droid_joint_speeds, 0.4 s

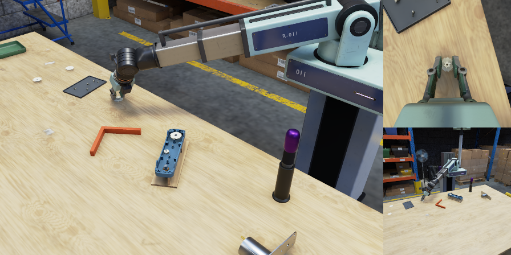R joints 48 76 112 115 -33 -60 -111, 460 -627 22, -14 -56 -82, -97 25 0, 24. Torso joints 640. Base. Camera 1169 420 753, -59 -56 -58, -69 73 0

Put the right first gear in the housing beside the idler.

[0.00, 0.00, 0.000, 0.000, 0.00, 0.00, 0.00, 0.90, 0.000, 0.000, 0.000, 0.000]
